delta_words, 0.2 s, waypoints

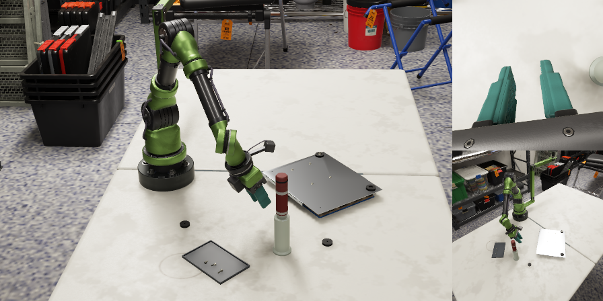R 51 930 1472, 37 90 23, 53 0 -85, 30. Camera 1019, -2 47 88, 100 4 0

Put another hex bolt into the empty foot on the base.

R left 66 down 7 near 53 tipnear 5 cw 6 tipleft 10
